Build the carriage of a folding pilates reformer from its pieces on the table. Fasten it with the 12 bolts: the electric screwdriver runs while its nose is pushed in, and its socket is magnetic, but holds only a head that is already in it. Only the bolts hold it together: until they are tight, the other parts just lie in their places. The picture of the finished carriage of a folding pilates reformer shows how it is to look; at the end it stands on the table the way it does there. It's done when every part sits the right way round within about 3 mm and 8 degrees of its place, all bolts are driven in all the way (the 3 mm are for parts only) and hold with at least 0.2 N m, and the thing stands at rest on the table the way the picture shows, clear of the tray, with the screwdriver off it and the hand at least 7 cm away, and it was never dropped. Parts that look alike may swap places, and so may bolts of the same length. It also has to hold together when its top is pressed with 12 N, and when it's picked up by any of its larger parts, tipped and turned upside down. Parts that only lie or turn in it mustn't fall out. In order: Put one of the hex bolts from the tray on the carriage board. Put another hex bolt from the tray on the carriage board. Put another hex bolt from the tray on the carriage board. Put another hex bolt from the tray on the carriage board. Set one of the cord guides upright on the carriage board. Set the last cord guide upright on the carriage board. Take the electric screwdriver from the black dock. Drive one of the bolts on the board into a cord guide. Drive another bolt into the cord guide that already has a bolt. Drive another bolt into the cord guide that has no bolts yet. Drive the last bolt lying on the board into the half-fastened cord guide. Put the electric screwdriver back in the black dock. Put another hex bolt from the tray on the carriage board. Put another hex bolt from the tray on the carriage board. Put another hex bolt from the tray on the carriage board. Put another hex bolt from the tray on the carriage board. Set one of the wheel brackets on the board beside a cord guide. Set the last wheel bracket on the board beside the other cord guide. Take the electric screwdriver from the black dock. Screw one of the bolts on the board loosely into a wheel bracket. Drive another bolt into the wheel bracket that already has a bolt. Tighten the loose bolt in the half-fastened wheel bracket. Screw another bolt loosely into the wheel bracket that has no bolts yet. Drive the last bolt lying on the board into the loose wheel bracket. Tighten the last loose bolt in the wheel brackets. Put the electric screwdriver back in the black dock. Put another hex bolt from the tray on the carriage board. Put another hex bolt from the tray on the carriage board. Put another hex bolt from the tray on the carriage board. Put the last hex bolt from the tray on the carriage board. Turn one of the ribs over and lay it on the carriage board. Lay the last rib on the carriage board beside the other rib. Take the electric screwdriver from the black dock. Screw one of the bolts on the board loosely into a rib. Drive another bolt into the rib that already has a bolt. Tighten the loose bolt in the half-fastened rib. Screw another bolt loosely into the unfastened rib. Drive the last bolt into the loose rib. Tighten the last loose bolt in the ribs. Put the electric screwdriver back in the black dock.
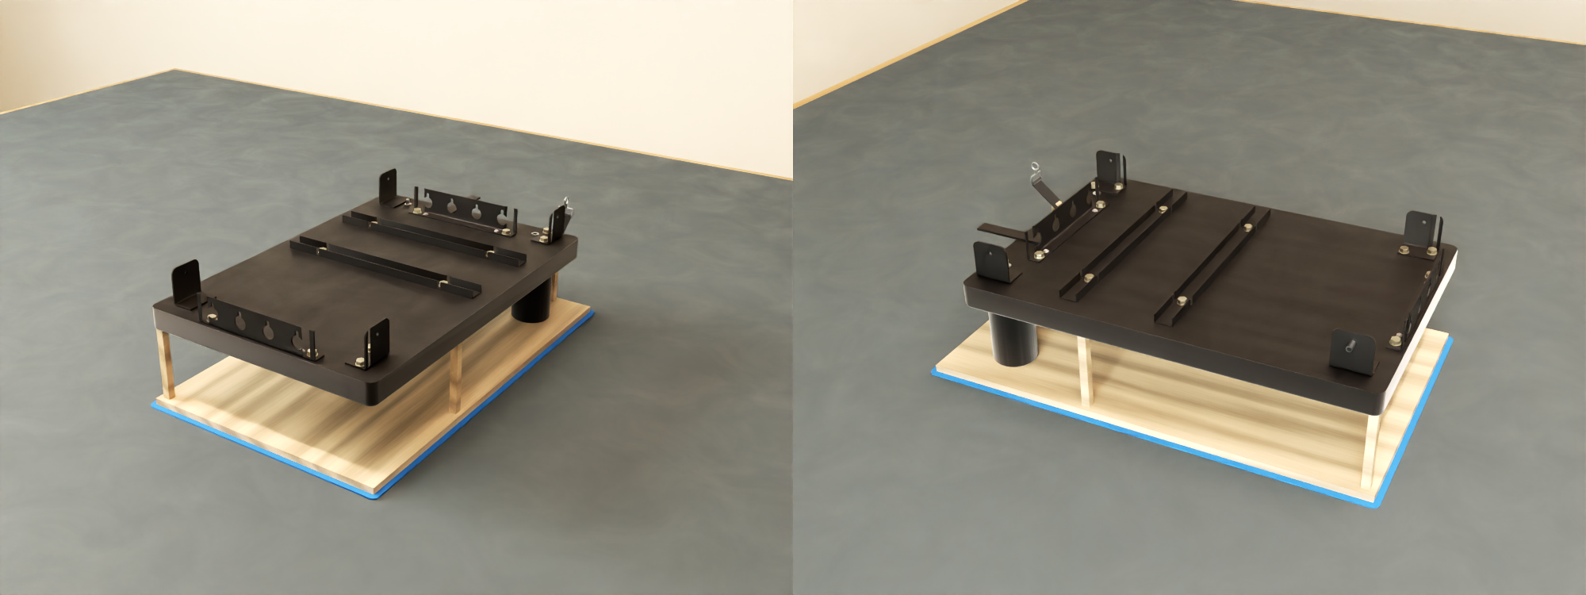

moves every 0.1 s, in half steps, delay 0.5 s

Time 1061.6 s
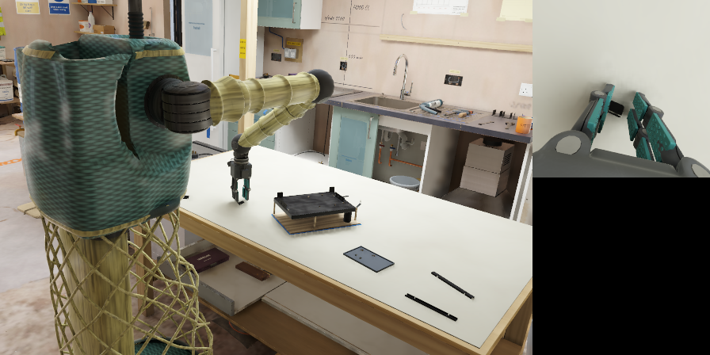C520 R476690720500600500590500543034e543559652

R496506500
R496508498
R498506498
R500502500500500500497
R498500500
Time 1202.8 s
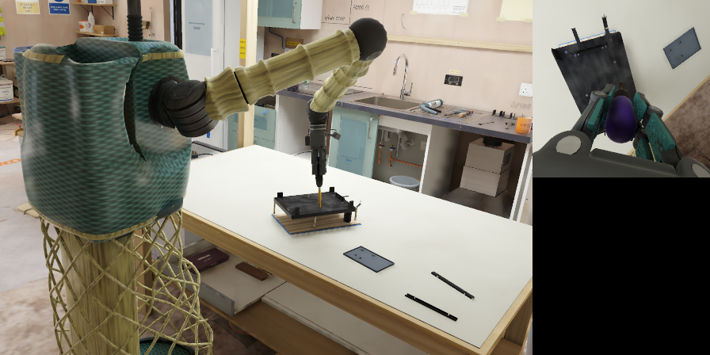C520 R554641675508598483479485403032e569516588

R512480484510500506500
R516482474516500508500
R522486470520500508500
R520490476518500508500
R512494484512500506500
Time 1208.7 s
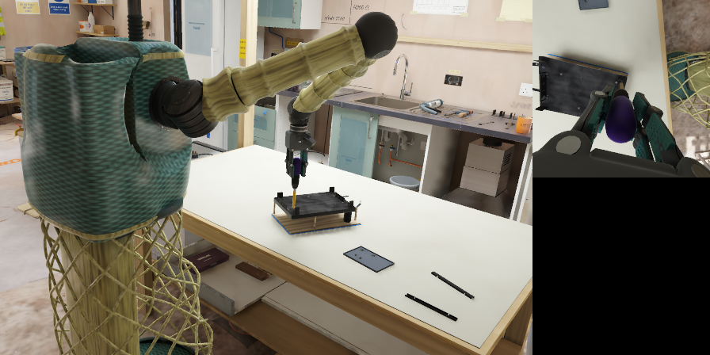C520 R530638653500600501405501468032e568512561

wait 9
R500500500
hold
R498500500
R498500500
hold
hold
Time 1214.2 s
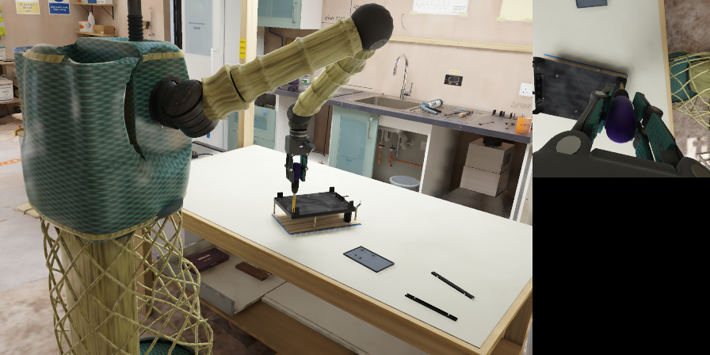C520 R530640652501600501405501468032e566506566

hold
hold
hold
hold
hold
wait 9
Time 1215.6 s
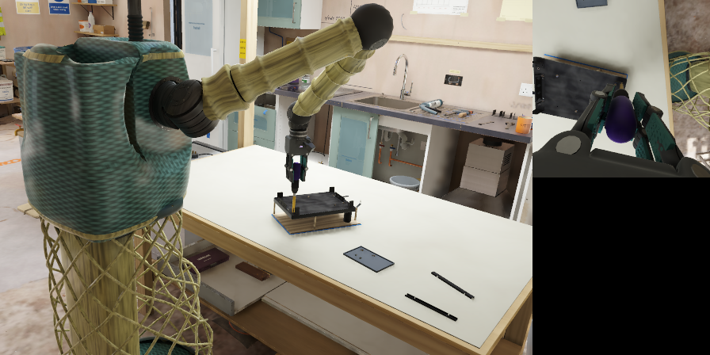C520 R530640652501600501405501468032e566506566

hold
hold
hold
hold
hold
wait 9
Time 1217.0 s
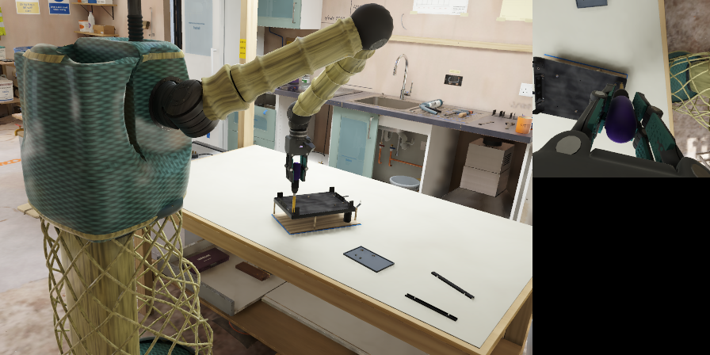C520 R530640652501600501405501468032e566506566

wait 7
R500500502
R498500504
hold
R496500500
hold
R498500496
R502500496
hold
R502500500
R502500502
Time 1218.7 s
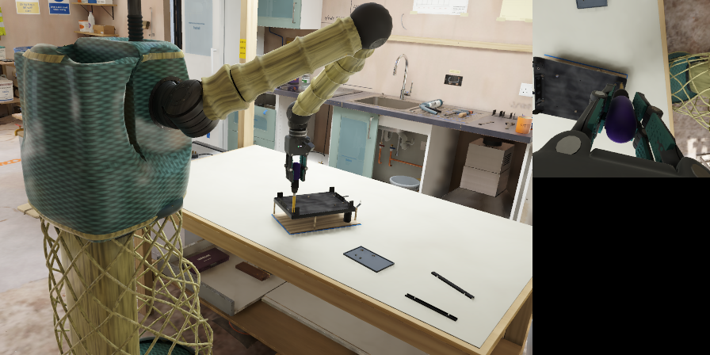C520 R530640652502600500405502468032e565506567

hold
R500500504
hold
R498500502
hold
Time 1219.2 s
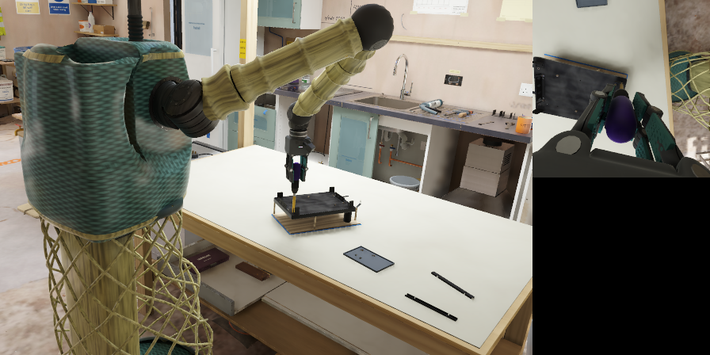C520 R530640652500600501405501468032e566507565

R498500500
hold
R500500500
hold
hold
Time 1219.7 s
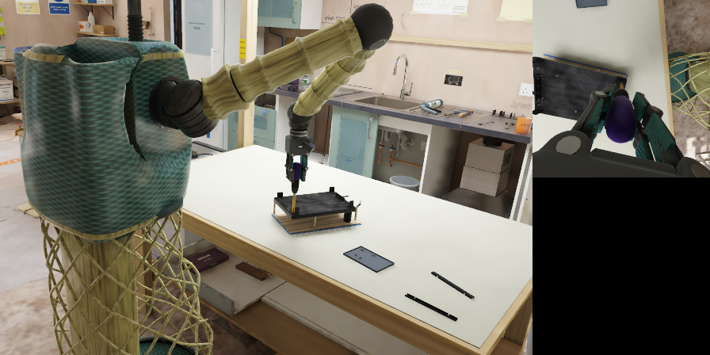C520 R530640652501600500405501468032e566506567

hold
hold
hold
hold
Re482470522
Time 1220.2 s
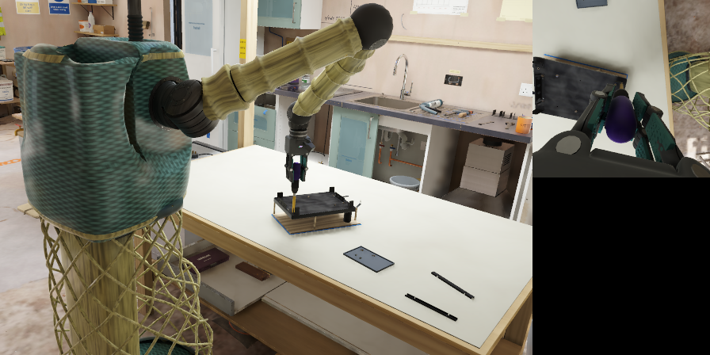C520 R530640652501600501405501468032e566506566

hold
hold
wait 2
R500506500
R500510500
R500510502
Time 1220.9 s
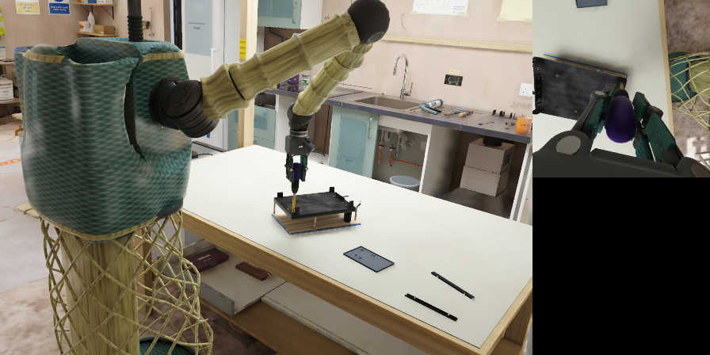C520 R530640652501600500405501468032e563502569

R500508502
R500508500
hold
R500506500
hold
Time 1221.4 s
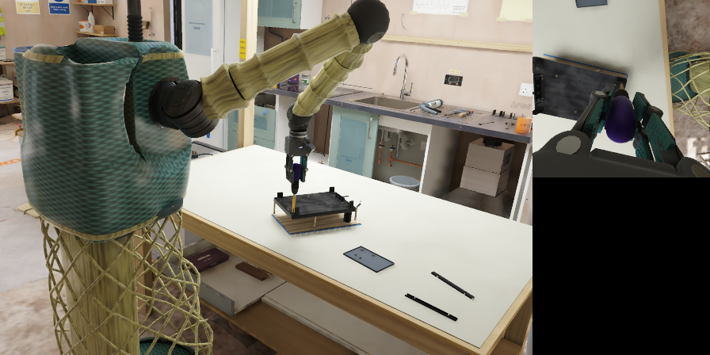C520 R530641652501600501405501468032e564503569

hold
R500506500
hold
R500508500
hold
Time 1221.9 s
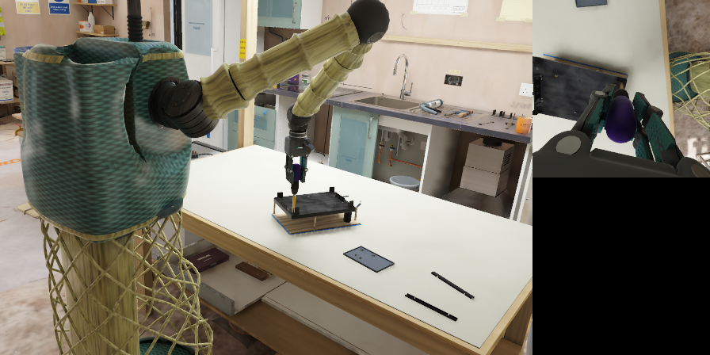C520 R530642652501600501405501468032e564503570

hold
hold
hold
hold
hold
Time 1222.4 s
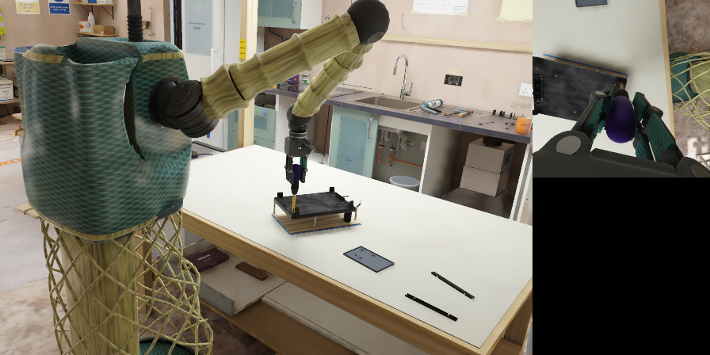C520 R530642652501600501405501468032e564503570

hold
hold
hold
R500508500
hold
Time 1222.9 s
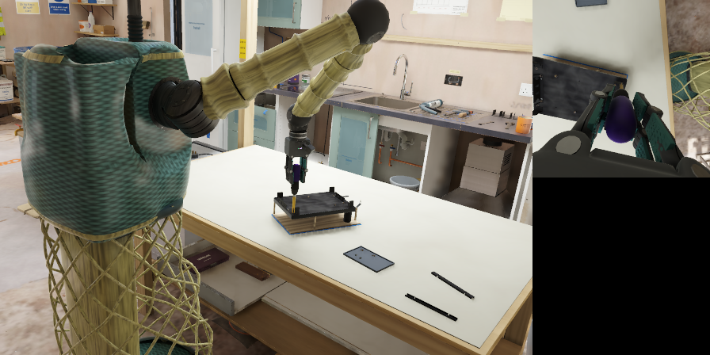C520 R530642652501600501405501468032e564503570

hold
hold
hold
hold
hold
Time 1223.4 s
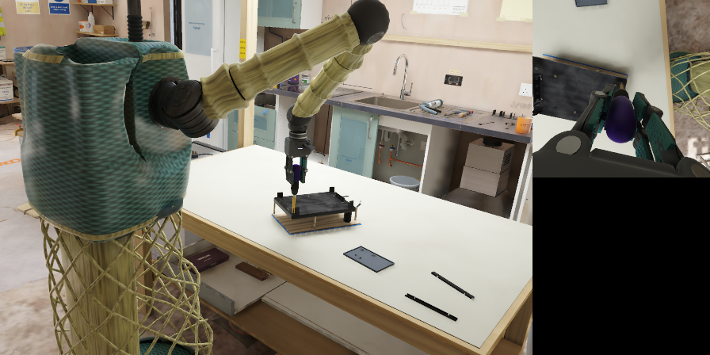C520 R530642652501600501405501468032e564503570

hold
R500508500
hold
hold
hold
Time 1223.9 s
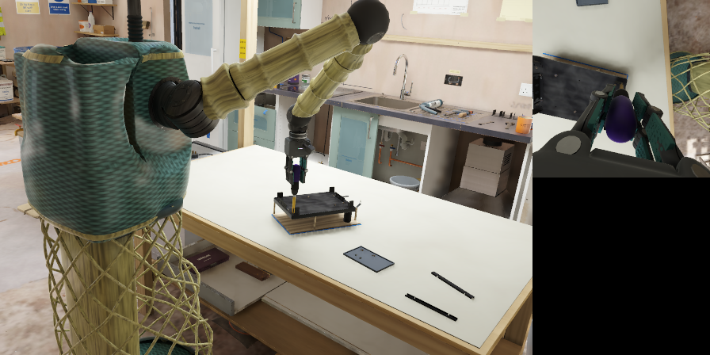C520 R530642652501600501405501468032e564503570

hold
R500506500
hold
Re484474530
hold
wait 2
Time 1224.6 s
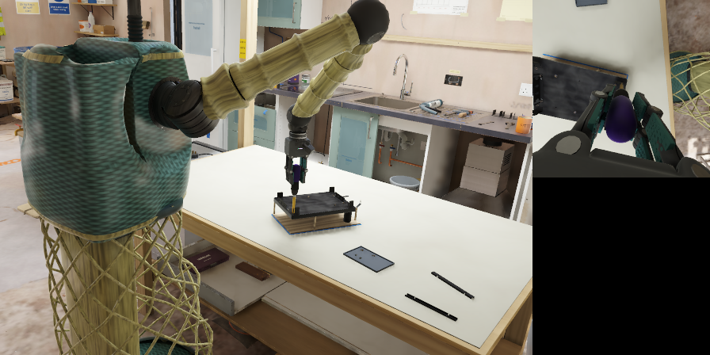C520 R530642652501600501405501468032e564503570

hold
hold
hold
R500504500
R500502500
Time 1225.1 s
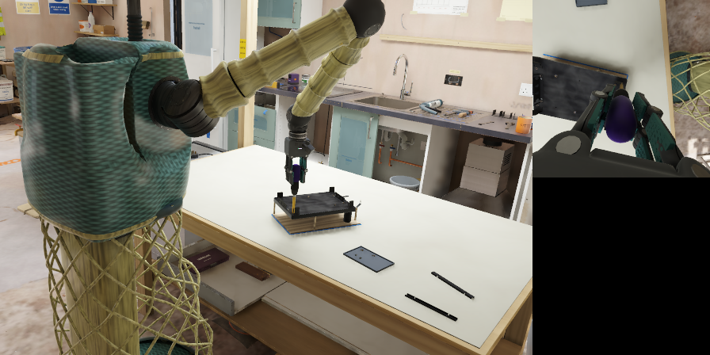C520 R530642652501600501405501468032e562499573

R500496500
R500490500
R500484500500498498500
R500476502500496498500
R502476502500488498500
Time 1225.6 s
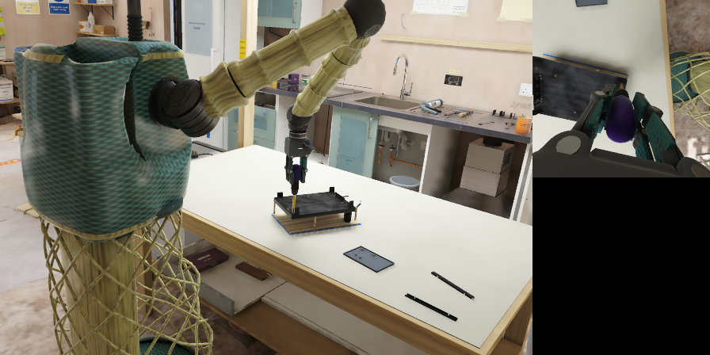C520 R530642652501600501405501468032e562499573

R502482502498478500500
R504486504498466500500
R508488504500456500500
R508490502500452500500
R506492502500450500500
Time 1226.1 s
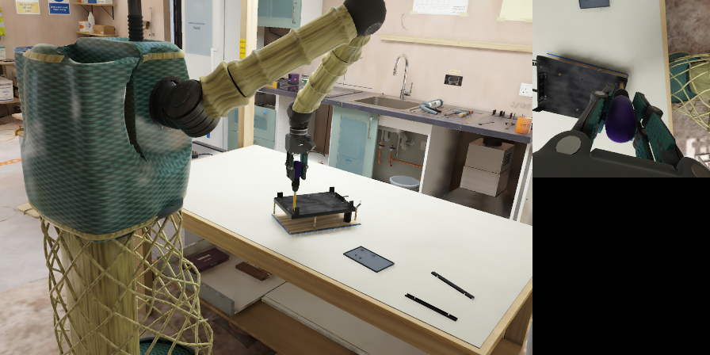C520 R530638652502600501407502464032e561497570

R506492504500450500500
R506492506500450500500
R506492506500450500500
R506494504500452500500
R506496504500458500500
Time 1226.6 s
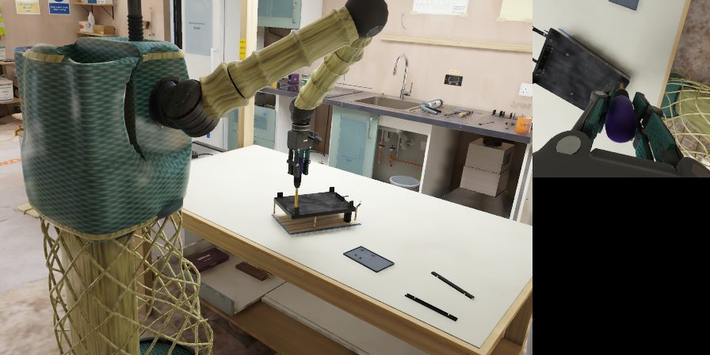C520 R532635653501600501429501429032e562499566

R504498504500466500500
R502500502500476500500
R500500500500486500500
hold
hold
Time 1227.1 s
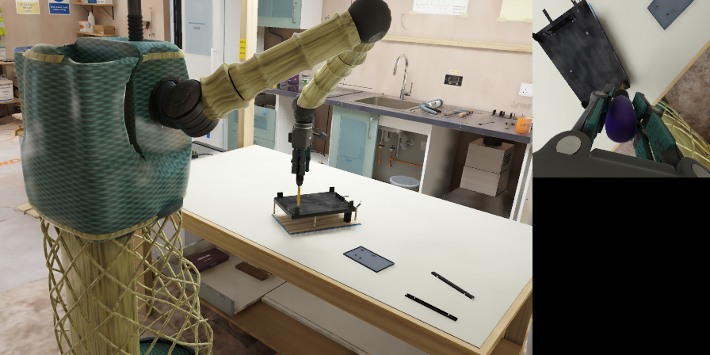C520 R534634654500600501468501405032e564502563

hold
hold
hold
hold
hold
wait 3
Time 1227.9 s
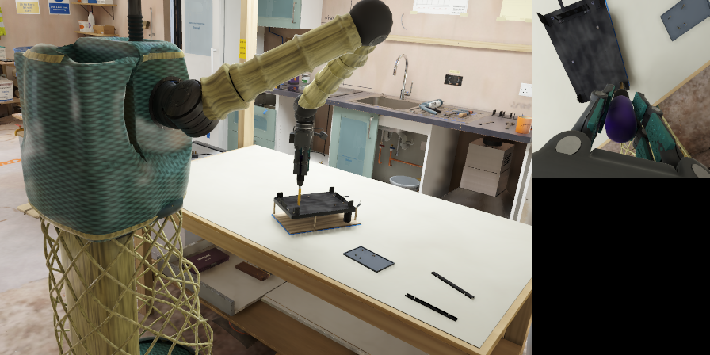C520 R535634654500600501479501402032e564504562

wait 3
R498500502
R496504502
R496508502
R496512502500498500500
R496516502
R496518502
R498514502
R498508502
hold
R498500500
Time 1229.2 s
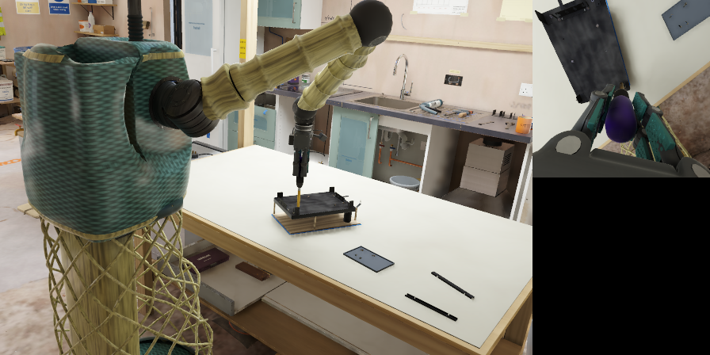C520 R534637655500600501480501402032e565505565

hold
R498498500
hold
hold
hold
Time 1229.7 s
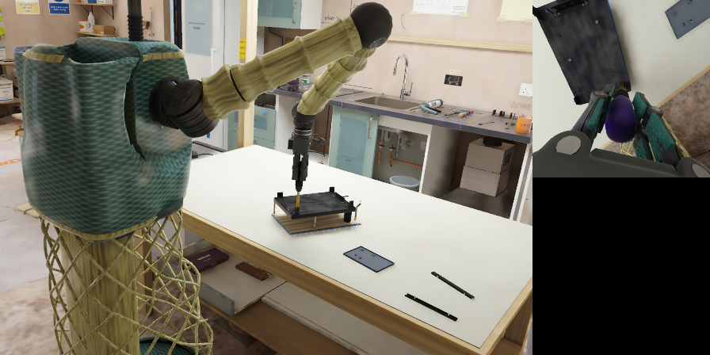C520 R534640655500600501480501402032e565506567

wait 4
R498500500
R498504500
R498508500
R498510500
hold
hold
R500504500
hold
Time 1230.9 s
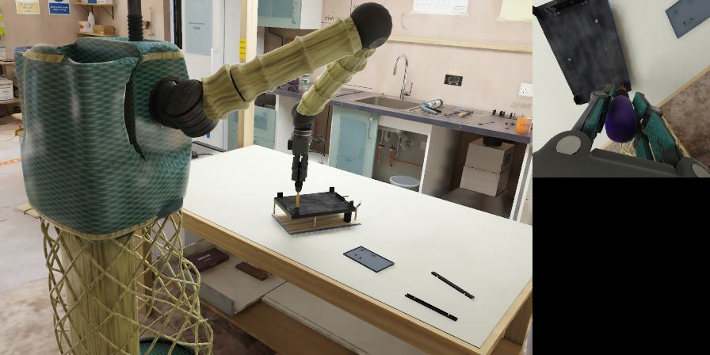C520 R533641655500600501480501402032e565506568

hold
hold
hold
hold
R498504500
